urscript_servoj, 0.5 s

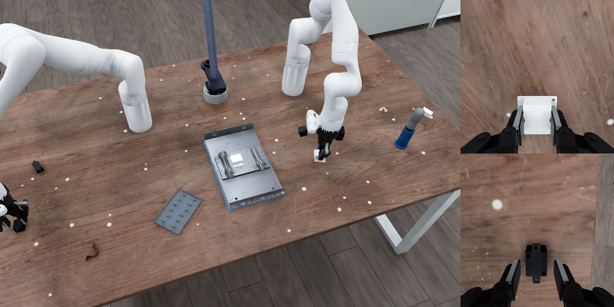R joints -45 49 15 83 -15 50 61, 386 -777 47, 0 0 -100, -8 -100 0, 41. L joints 9 33 -3 114 3 33 99, 452 251 64, 0 0 -100, -92 40 0, 29. Camera 1131 -337 1096, -58 21 -78, 32 95 1
servoj([-0.7939, 0.8607, 0.2667, 1.4433, -0.2608, 0.8774, 1.0651]) # right
rq_move(132) # right
servoj([0.1611, 0.5845, -0.0496, 1.9899, 0.0522, 0.5689, 1.7305]) # left
rq_move(167) # left

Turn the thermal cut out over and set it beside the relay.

servoj([-0.7989, 0.8652, 0.2588, 1.4579, -0.2678, 0.8515, 1.0730]) # right
rq_move(251) # right
servoj([0.3588, 0.5552, 0.0965, 1.9911, -0.0928, 0.6021, 1.2583]) # left
rq_move(255) # left
